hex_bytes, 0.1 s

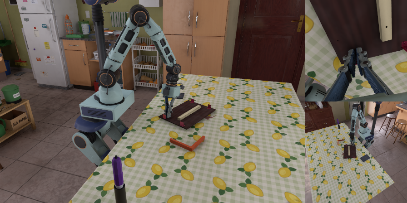R 73 693 1258, -12 98 -12, 72 0 -69, 5. Base. Camera 726, -1 43 90, 100 3 0

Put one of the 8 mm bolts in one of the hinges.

800800800800800800DC3800800800
